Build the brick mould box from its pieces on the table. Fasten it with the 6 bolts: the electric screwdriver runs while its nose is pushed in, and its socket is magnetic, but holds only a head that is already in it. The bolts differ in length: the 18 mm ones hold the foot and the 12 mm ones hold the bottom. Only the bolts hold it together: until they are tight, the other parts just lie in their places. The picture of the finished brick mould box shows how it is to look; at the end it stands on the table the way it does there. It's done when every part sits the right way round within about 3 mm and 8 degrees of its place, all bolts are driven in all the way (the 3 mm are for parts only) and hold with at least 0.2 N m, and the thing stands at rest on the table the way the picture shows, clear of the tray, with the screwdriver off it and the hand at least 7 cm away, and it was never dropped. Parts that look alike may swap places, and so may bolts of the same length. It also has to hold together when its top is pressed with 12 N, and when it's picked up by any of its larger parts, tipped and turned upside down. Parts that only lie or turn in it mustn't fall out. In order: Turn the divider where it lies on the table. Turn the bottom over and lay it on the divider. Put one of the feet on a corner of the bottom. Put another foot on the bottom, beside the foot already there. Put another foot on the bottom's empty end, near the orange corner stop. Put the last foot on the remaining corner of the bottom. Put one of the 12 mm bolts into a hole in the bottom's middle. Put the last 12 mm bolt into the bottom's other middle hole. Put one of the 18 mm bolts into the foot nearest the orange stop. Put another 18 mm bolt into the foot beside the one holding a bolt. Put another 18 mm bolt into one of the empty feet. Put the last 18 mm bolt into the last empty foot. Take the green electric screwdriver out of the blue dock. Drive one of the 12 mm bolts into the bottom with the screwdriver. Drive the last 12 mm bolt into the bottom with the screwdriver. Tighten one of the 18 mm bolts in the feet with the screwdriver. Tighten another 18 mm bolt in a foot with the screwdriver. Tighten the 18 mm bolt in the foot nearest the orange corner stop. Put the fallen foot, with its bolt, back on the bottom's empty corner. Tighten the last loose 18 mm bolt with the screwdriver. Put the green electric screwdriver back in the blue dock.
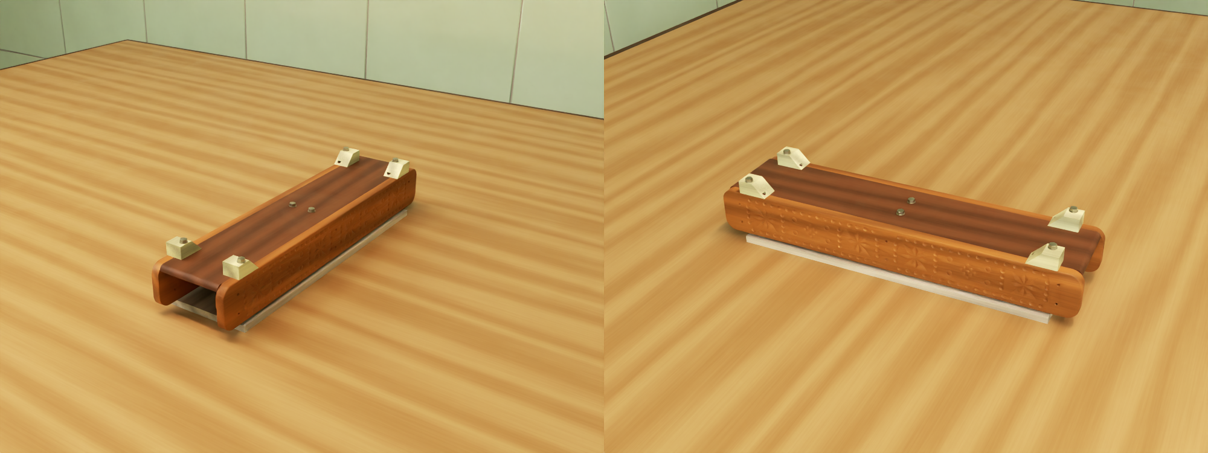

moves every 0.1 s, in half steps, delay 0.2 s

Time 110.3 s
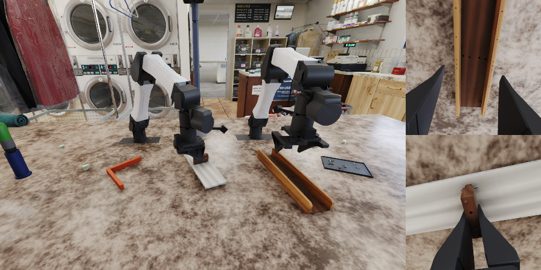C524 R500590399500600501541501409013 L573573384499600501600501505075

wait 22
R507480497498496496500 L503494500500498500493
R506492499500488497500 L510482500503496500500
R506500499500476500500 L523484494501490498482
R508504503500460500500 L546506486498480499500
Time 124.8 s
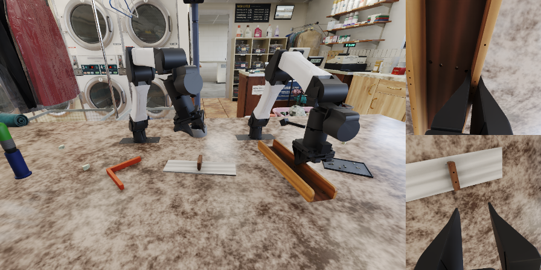C524 R498559392534594500594466498040 L581583381498600499599502517007

R412454473490482486500 L400450538481538545500
R401458475490480483500 L392458539480542550500
R394460477485480482500 L389460540479542551500
R392458481482478480500 L384458541479542551500
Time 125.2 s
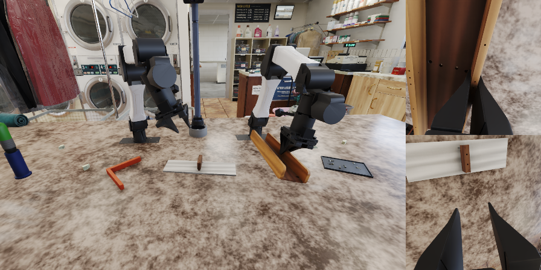C524 R482552385541591500591460510040 L564574386470595491595529493007

R394456487479478478500 L380452543478542553500
R400456496475478473500 L381446544478542553500
R405454507468476468500 L381442544477542554500
R419446519460476463500 L382440547477542554500
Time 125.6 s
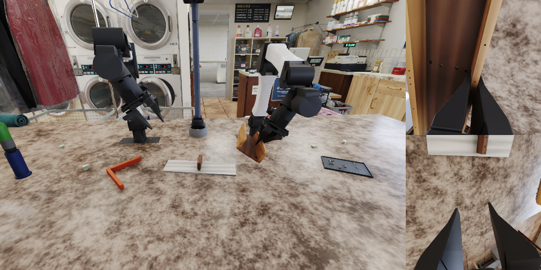C524 R462546381553585494582451528040 L543568393441580493577554465007

R443430526452478454500 L381440549478542556500
R478418531451478448500 L381438551480542557500
R516410533453478445500 L387438550481540555500
R546410539460478445500 L397438550483538552500
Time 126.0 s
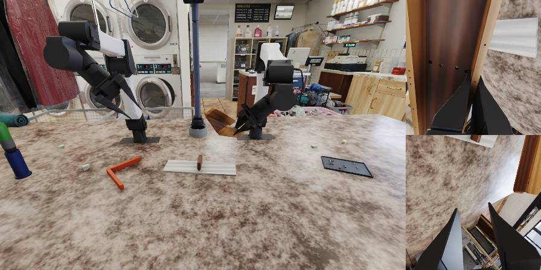C524 R451537383572568483565443550040 L525561400420560501549566443007

R565410550469474449500 L409438551485536550500
R574414559476472454500 L422440553486534544500
R579420565481468457500 L437446551491530538500
R576434563486470464500 L451454546494526530500
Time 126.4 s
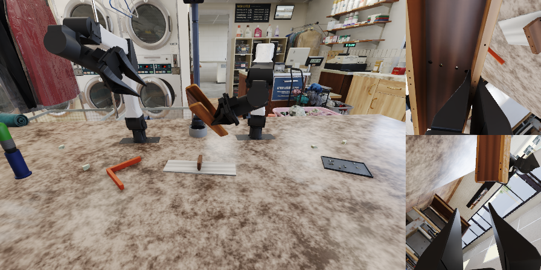C524 R459520391592536484536440571040 L507553408408536516514568428007

R565452553491474472500 L464462541497520525500
R552470541494482481500 L477468533499516519500
R539482527 L488474524
R528488519 L494478515500506510500
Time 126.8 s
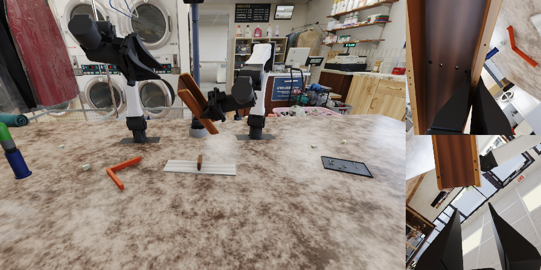C524 R473509401599513499509441580040 L498549414407524528494565424007

R522494513500498497500
R513498509
R508500506498500499500
hold
